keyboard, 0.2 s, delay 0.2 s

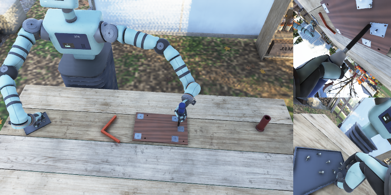R -621 1124 731, 0 100 0, 27 0 96, 5, tips 15 27 91, 15 52 91, 6 37 62. L 192 996 657, 20 16 -97, 97 -14 18, 0, tips 30 -55 86, 16 -29 61, 5 -28 60. Base. Camera 1905, 0 77 64, 100 0 0

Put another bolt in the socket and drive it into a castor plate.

R> x1 L> d1 r1
